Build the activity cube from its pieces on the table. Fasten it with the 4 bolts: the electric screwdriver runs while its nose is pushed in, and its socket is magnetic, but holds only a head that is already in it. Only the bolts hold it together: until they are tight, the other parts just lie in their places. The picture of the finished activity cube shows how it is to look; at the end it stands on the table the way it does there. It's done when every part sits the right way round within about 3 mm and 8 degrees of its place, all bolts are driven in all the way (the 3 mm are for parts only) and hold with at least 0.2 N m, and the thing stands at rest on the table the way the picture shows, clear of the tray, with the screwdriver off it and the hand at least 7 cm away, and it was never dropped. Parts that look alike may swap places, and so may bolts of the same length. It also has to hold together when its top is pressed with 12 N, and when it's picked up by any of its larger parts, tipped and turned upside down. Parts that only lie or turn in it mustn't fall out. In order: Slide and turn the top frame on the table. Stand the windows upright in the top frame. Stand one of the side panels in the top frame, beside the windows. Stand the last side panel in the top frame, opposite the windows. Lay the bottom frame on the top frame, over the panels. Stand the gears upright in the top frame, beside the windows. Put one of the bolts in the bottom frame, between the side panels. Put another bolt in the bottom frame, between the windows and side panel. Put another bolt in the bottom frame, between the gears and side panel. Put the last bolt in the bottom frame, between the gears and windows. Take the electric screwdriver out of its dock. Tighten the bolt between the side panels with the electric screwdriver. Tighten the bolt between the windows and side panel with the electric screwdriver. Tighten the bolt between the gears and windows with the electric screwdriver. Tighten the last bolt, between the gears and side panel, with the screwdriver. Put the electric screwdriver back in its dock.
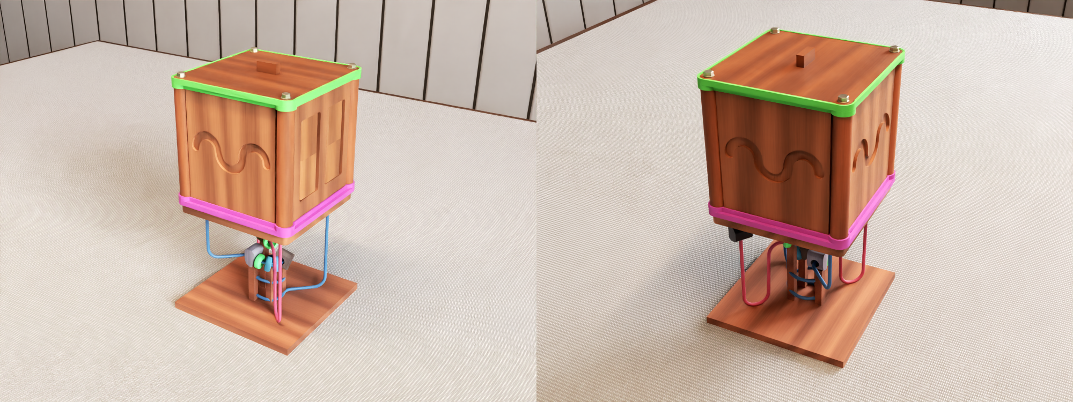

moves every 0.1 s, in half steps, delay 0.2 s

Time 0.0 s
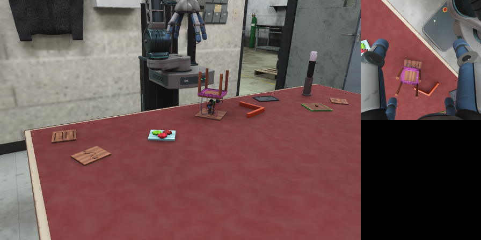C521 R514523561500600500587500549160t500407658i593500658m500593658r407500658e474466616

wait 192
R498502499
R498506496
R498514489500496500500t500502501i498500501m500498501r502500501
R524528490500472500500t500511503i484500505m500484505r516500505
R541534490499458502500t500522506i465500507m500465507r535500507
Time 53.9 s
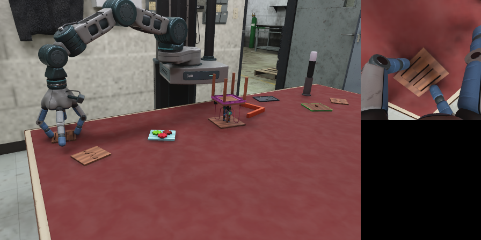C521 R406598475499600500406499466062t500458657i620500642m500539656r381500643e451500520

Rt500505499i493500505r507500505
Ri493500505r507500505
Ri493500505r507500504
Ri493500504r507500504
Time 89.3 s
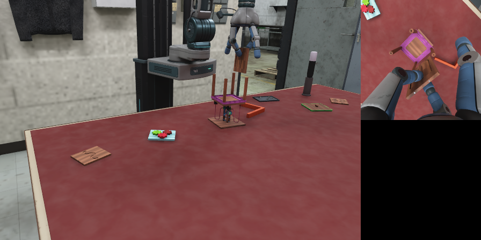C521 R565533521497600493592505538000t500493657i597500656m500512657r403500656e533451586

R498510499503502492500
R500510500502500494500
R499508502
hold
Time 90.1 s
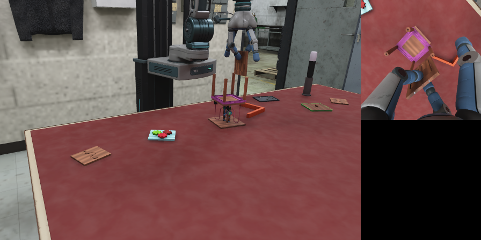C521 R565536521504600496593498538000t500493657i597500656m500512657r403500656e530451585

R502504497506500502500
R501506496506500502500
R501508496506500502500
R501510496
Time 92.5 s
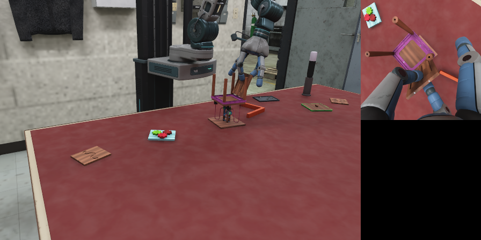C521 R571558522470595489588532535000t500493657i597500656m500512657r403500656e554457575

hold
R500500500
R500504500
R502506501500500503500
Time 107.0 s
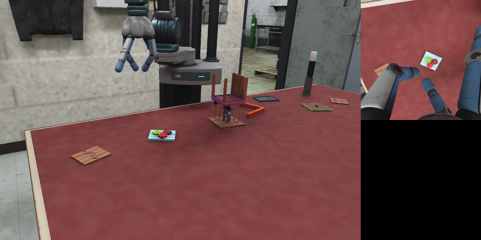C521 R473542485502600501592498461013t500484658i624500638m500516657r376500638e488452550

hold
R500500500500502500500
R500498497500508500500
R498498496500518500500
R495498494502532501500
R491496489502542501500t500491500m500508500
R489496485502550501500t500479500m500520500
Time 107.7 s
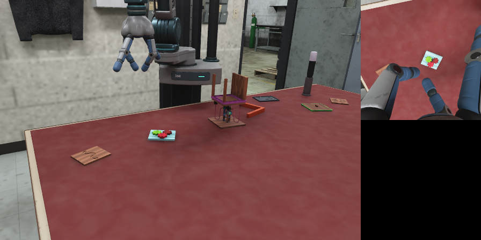C521 R473542485502600501589498455013t500484658i624500638m500516657r376500638e488452550

R488500482500556500500t500477500m500527500
R485502480500558500500t500480500
R483504476502556501500m500512500
R481506475502556501500m500505500
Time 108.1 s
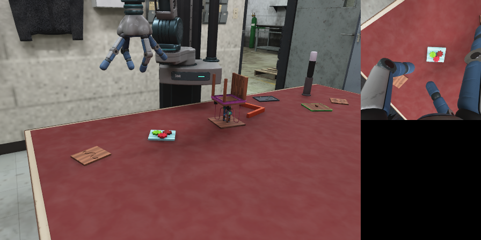C521 R470541482502600501567499426049t500466658i624500638m500533658r376500638e489453547

R481508475500556503500
R480510473499556502500
R478514472499556502500
R477516469500556500500
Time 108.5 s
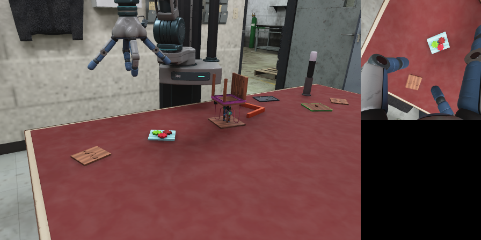C521 R467542477502600501535500407071t500455658i624500638m500545658r376500638e488455540

R479518468502556501500
R477520469500558503500
R477520469499558502500
R477520467499556502500
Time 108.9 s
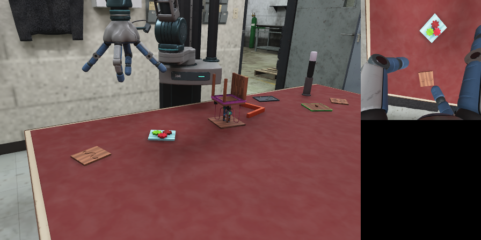C521 R462546470502600501488501401072t500454658i624500638m500545658r376500638e486458533

R475522466500556500500
R475524466500556500500
R475526466499556502500
R477528467499556502500
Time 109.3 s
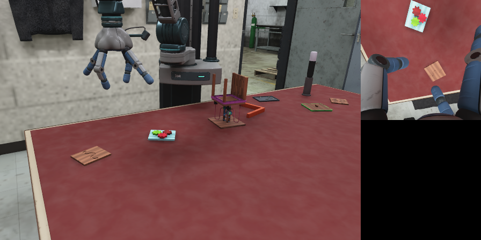C521 R457550463501600501448502415072t500454658i624500638m500545658r376500638e483463525

R479528468499556502500
R476528468499556502500
R476530468499556502500
R476534468499556502500
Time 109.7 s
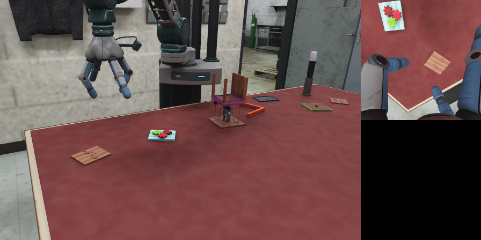C521 R452556456501600501417501444072t500454658i624500638m500545658r376500638e480470518

R477536469499556502500
R478538472499556502500
R481538475499556502500
R483538476499556502500
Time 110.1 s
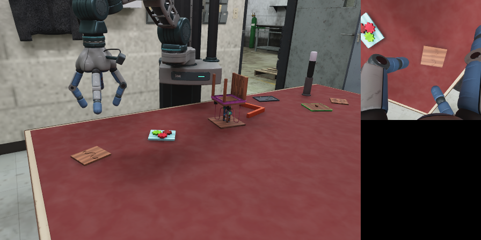C521 R446563449500600501401501483072t500454658i624500638m500545658r376500638e476479511

R483538476499556502500
R483540478497558500500
R487540481497556500500
R490536486499550502500
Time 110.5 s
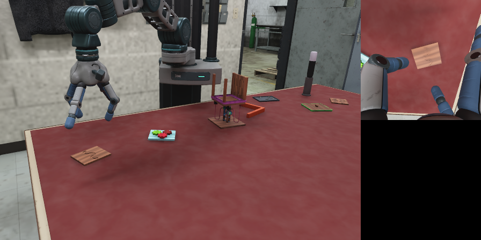C521 R442572444500600501403500525072t500454658i624500638m500545658r376500638e474489506

R494530488500544500500
R496522492500532500500
R496514495499518502500
hold
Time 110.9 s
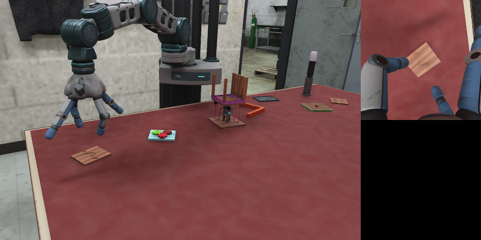C521 R440579441500600500420500560072t500454658i624500638m500545658r376500638e472498503

R500500500498502499500
hold
R499500502500500500500
hold
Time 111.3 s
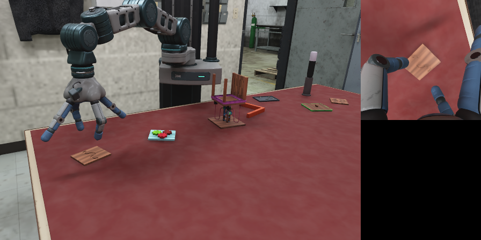C521 R440581440500600500426500567072t500454658i624500638m500545658r376500638e471500503

hold
hold
hold
hold
hold
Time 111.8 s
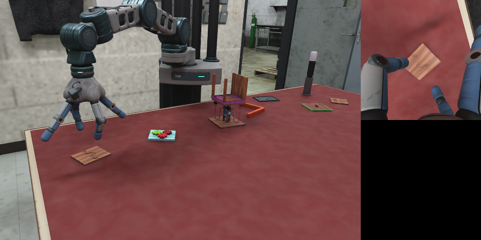C521 R440581440500600500426500567072t500454658i624500638m500545658r376500638e471499503

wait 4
R500500500500496500500
R500498500500490500500
R500498500500480500500
R500498500500466500500
R501498498500454500500
R501496498500448500500
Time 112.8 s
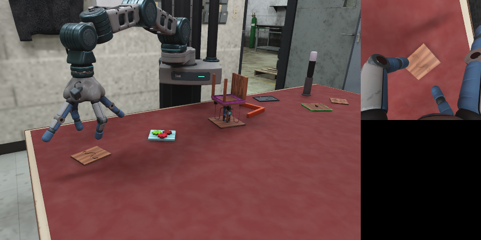C521 R440581440500600500422500563072t500454658i624500638m500545658r376500638e471499503

R500496500500444500500
R499498502500444500500
R500500500500444500500
R500500500500444500500
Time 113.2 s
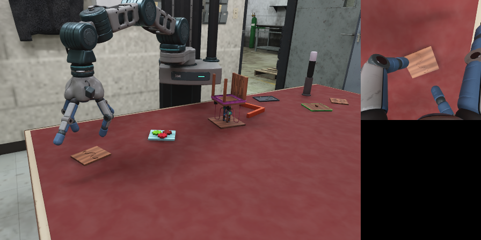C521 R440580440500600500404500527072t500454658i624500638m500545658r376500638e471498503

R500500500500444500500
R500502500500442500500
R499504502500442500500
R500504500500444500500
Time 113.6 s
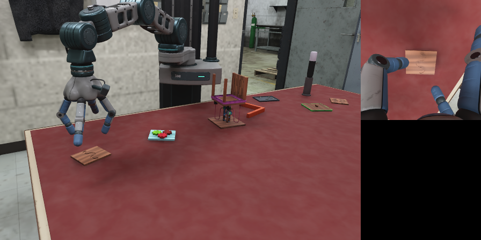C521 R440580440500600500401500485072t500454658i624500638m500545658r376500638e470498504

R500502500500444500500
R500502500500444500500
R500504500500444500500
R500506500500444500500
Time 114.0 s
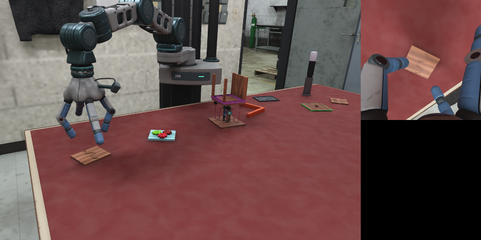C521 R440581440500600500417500445072t500454658i624500638m500545658r376500638e469498504

R500506500500444500500
R502504501500444500500
R502506501500444500500
R499508502500442500500
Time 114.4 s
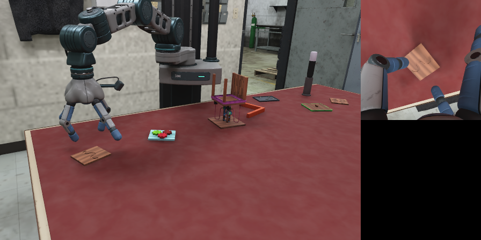C521 R440582440500600500447500415072t500454658i624500638m500545658r376500638e468498504

R500508500500442500500
R498508499500444500500
R501508498500444500500
R500508500500444500500
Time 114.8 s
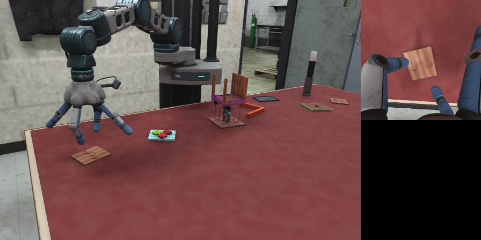C521 R440584440500600500482500402072t500454658i624500638m500545658r376500638e466499504

R500508500500444500500
R500510500500444500500
R503512500500444500500
R501512498499444502500
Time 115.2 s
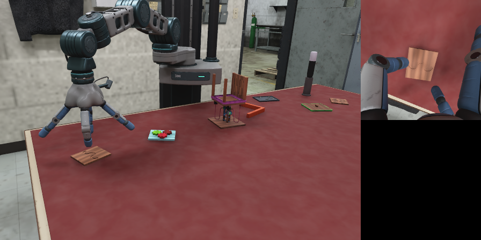C521 R439585440500600500529500404072t500454658i624500638m500545658r376500638e465501504

R500516500499450502500
R502524501500460500500
R500532500500472500500
R498536499500484500500
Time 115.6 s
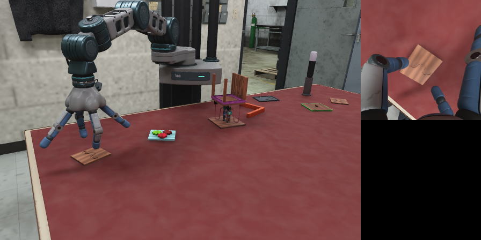C521 R440588440500600500565500424072t500454658i624500638m500545658r376500638e465502504

R500534500
R500528500
R498518499
R500512500
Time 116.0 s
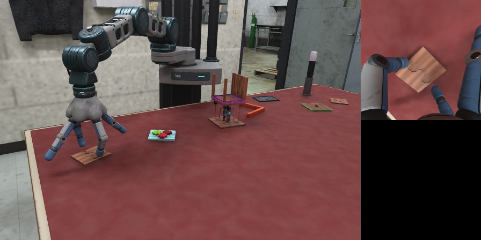C521 R440596440500600500575500434072t500454658i624500638m500545658r376500638e465507504

R500508500
hold
hold
hold
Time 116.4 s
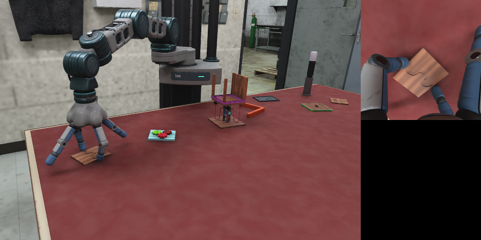C521 R440599440500600500575500434072t500454658i624500638m500545658r376500638e465509503

hold
Rm500491500
Rt500503499m500497499
Rt500506498i498500502m500493498r502500502
Ri495500505m500493498r505500504
Rt500506499i493500506r507500506
Ri493500505m500494499r507500506
Rt500505500i494500505m500493499r507500505
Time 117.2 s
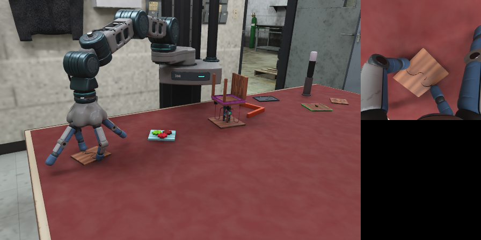C521 R440599440500600500575500434064t500458656i622500640m500541657r378500640e465509503

Rt500504500i493500505m500494499r507500505
Rt500504500i493500505m500495499r507500505
Ri493500505r507500505
Ri494500504r507500504
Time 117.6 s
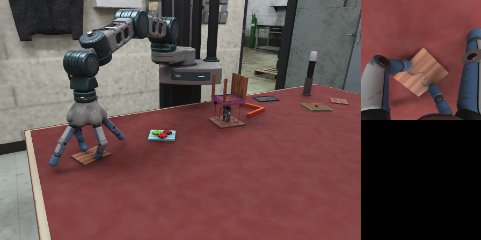C521 R440598440500600500575500434056t500461656i614500647m500536656r387500647e465509503

Rr504500502
Ri499500500r503500501
Ri499500500r504500502
Ri498500501r506500503
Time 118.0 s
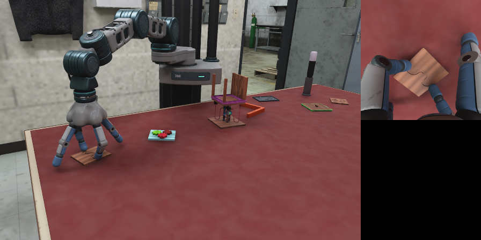C521 R440598440500600500575500434056t500462656i606500652m500537656r395500652e465509503

R499504502500502500500i495500503r506500503
R500504507500508500500i495500503
R499502519500520500500
R495502535501534498500i499500500
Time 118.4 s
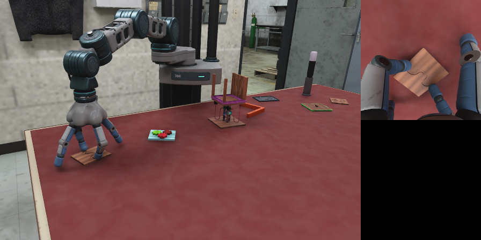C521 R440598440499600500575500434056t500462657i604500653m500537656r400500655e465509503

R493500551501544498500
R492500563500548500500i499500500
R493498569500548500500i497500501
R493498573501546498500
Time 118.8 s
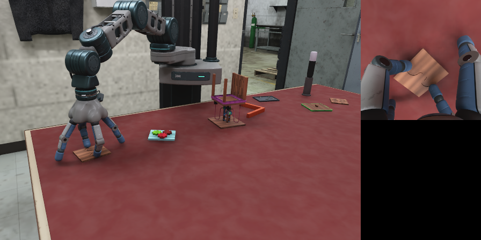C521 R439598447500600500558500419056t500463657i600500655m500537656r402500656e463500506

R491500572501544498500
R491500572501540498500
R492500570500536500500
R493498569502534501500
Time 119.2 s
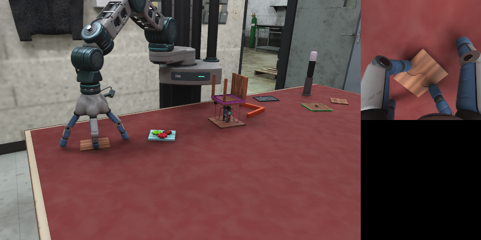C521 R438598460500600499531500405055t500463657i598500656m500537656r402500656e461487513

R490498569503534500500
R489500571501534498500
R491500572500536500500
R495500570500534500500
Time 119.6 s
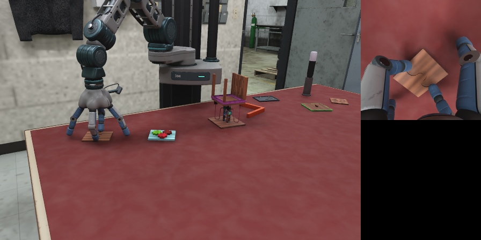C521 R436598477499600500500500400055t500463657i597500656m500537656r402500656e459479519

R495500570501534498500
R492500570501534498500
R490500569500536500500
R493500569500538500500
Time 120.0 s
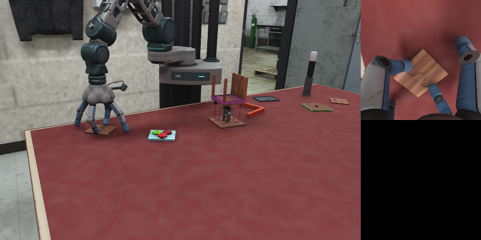C521 R434598492500600499474499403055t500463657i597500656m500536656r402500656e457473526

R492500570503540500500
R492500570503542500500
R492502567500546500500t500504499m500493499
R494502564500548500500t500504499
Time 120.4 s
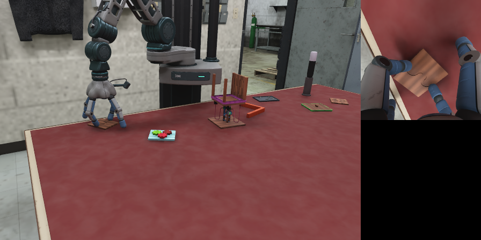C521 R433598507500600500448500414053t500463656i597500656m500535656r402500656e454469533

R500500500500500500500m500496500
Rt500503500m500497500
Rt500503500
Rt500503500m500498500
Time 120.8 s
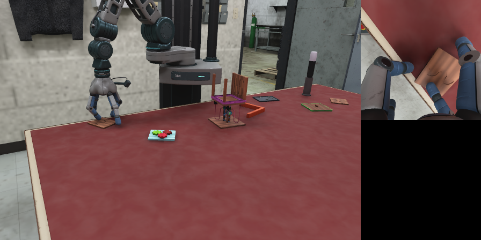C521 R431598517499600499430499428042t500468655i597500656m500529655r402500656e452467538

Rm500497500
Rt500496502i507500497m500507503r493500497
Rt500483502i521500487m500522503r480500488
Rm500527503r481500488
